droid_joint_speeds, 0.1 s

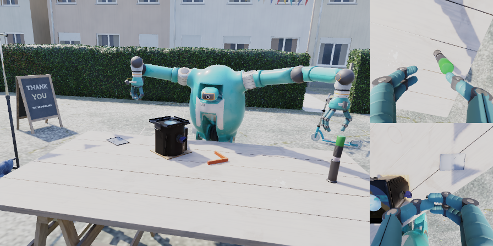R joints 63 89 -40 107 100 -100 147, 395 -393 296, 0 0 -100, -35 -94 0, 0, tips 0 -4 128, 12 3 129, -12 4 130. L joints 84 88 -87 37 109 -91 -97, 398 707 275, -1 0 -100, -44 90 0, 55, tips 0 37 145, 12 -35 146, -12 -35 146. Torso joints 488. Base. Camera 1737 542 587, -88 -40 -26, -42 91 3

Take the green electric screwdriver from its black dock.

[-0.05, -0.02, -0.03, -0.15, -0.03, 0.03, -0.15, 1.00, 0.000, 0.000, 0.000, 0.000, 0.000, 0.000, 0.000, 0.000, 0.000, 0.08, 0.02, -0.01, 0.18, -0.07, -0.01, 0.17, 0.56, 0.000, 0.000, 0.000, 0.000, 0.000, 0.000, 0.000, 0.000, 0.000, 0.000, -0.064, 0.095, -0.01]
